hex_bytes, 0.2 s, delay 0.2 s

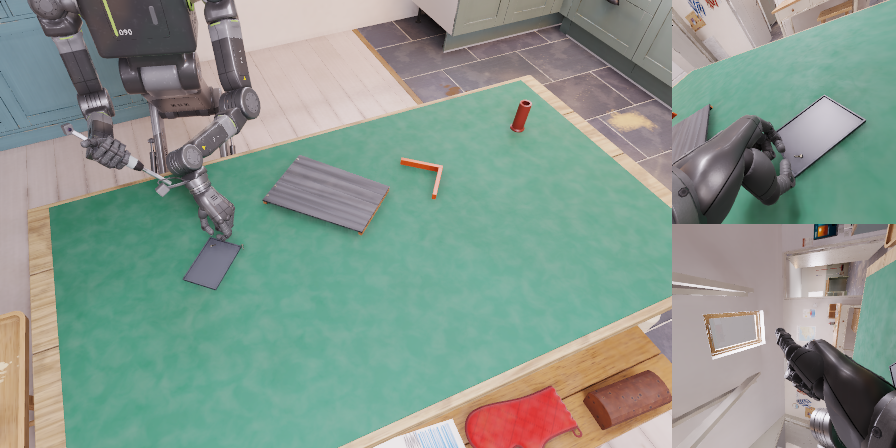R -521 768 933, 71 -70 -2, -2 1 -100, 0, tips 65 95 80, 22 40 71, 5 38 71, -11 35 68, -28 43 72. L -320 1044 837, -11 98 -18, -87 0 50, 4, tips 18 -33 106, 18 -61 108, 7 -44 74, -10 -41 66, -21 -39 59. Base. Camera 1826, 0 76 65, 100 -1 0

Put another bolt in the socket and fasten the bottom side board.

8008117EA7F6816802FFF800800800800800800800800800800800800800800800800800800800800800F63800800800800800800800800800800800800800800800800800800
